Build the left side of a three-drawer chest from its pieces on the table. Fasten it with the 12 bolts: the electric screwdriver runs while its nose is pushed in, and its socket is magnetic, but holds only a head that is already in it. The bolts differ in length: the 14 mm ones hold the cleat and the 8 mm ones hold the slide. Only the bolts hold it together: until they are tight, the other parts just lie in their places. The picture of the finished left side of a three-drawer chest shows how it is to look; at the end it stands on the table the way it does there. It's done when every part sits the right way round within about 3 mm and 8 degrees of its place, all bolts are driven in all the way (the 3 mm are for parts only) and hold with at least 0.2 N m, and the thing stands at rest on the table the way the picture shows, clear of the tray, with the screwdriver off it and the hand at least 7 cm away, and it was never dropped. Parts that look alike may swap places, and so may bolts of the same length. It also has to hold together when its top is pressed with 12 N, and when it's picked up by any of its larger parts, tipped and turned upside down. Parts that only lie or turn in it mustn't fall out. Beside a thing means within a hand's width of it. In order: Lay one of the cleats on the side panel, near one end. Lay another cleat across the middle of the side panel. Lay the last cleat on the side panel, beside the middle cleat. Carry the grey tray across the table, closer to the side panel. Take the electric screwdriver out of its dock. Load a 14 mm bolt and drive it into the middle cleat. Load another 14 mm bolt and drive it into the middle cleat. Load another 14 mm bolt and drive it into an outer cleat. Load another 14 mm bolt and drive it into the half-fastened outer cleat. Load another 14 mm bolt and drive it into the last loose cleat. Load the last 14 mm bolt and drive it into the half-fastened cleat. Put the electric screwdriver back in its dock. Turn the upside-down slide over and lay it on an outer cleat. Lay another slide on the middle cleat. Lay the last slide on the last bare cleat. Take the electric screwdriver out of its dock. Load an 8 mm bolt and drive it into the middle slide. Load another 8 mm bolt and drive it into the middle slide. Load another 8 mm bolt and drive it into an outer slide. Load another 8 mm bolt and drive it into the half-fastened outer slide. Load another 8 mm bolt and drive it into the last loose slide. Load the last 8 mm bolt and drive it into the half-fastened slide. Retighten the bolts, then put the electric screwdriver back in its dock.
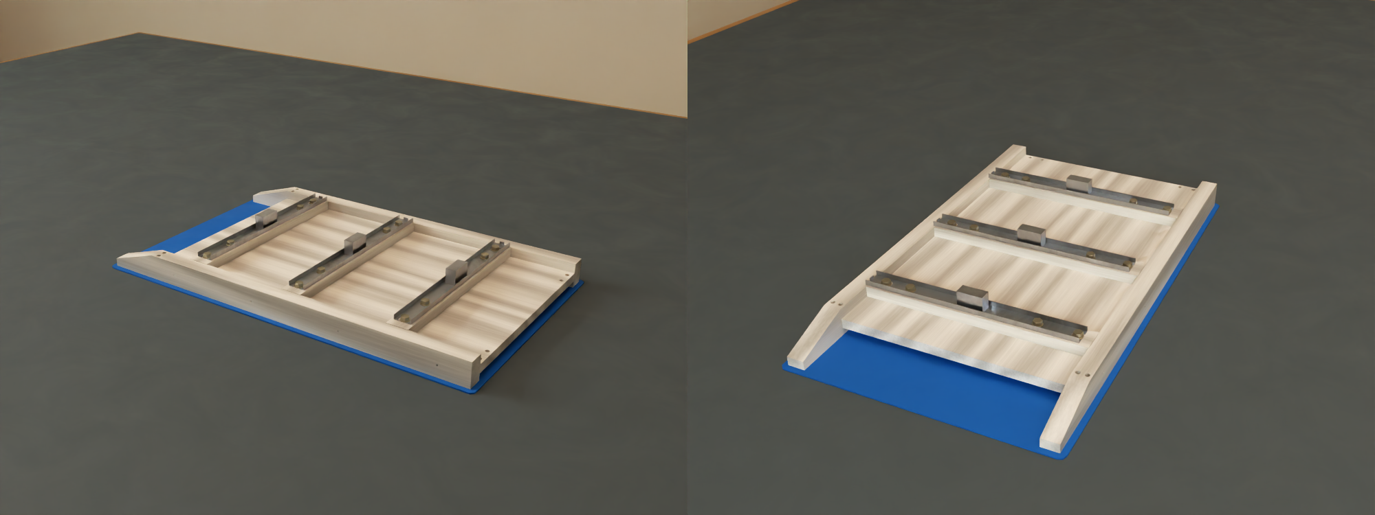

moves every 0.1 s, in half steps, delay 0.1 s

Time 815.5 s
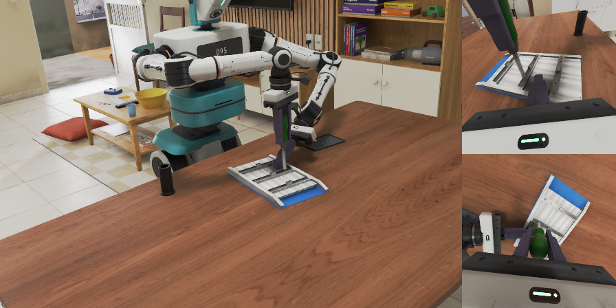C524 R534655620500600498441498419034e459589603 L526680629448547429420502560000e589624742

R497500495 L502510501
R499502494
R504502495
R505502497
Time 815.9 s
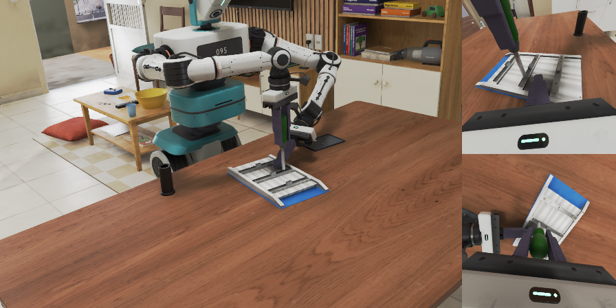C524 R533655619500600498441498419034e459589602 L526680629448547429420502560000e589624742

R506502499
R504498501
R502498501
R497500500 L500508503
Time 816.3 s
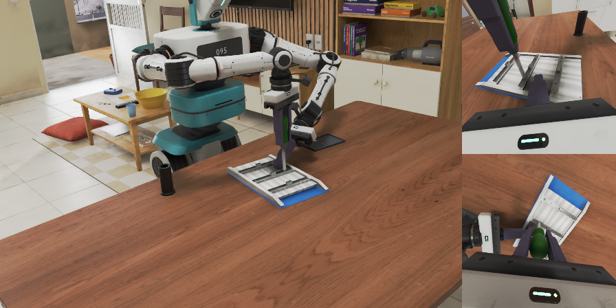C524 R534655619499600498442498419034e460589603 L526680629448547429420502560000e589624742

R497502500
R500502500
hold
R500500500
